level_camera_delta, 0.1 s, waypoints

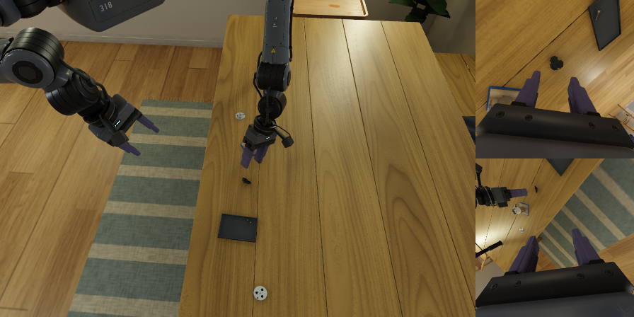R -227 591 479, 36 91 21, -62 40 -67, 60. L 45 833 584, -25 92 -29, -73 -38 -57, 50. Base. Camera 918, 0 81 58, 100 0 0

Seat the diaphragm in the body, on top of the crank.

R501500500500500500500 L500508498489523497500 B500500500
